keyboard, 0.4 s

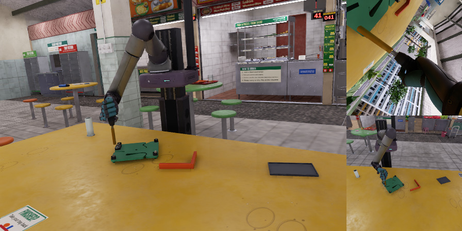R -332 221 1095, -56 9 -82, 83 7 -56, 0, tips 35 64 102, 20 39 66, 5 39 66, -10 35 60, -23 35 56. Base. Camera 421, -2 22 98, 100 8 0

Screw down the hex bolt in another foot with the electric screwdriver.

> d9 f2 s60 q7 ring 0 0 1
